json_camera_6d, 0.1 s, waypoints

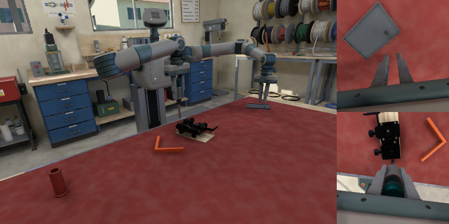R 53 -81 1011, 7 93 36, -82 25 -51, 34. L 613 -73 1264, -1 96 27, 62 22 -76, 21. Base. Camera 481, -7 -94 -35
{"right": {"position": [0.053, -0.081, 1.011], "rotation": [0.564, 0.259, -0.784, -0.823, 0.252, -0.508], "gripper": 0.034}, "left": {"position": [0.613, -0.073, 1.264], "rotation": [0.788, -0.155, 0.596, 0.615, 0.218, -0.757], "gripper": 0.021}, "base": [0.000, 0.000, 0.000]}

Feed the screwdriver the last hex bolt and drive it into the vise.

{"right": {"position": [0.053, -0.082, 1.010], "rotation": [0.563, 0.259, -0.785, -0.824, 0.252, -0.508], "gripper": 0.000}, "left": {"position": [0.634, -0.077, 1.282], "rotation": [0.615, -0.269, 0.742, 0.788, 0.165, -0.593], "gripper": 0.025}, "base": [0.000, 0.000, 0.000]}
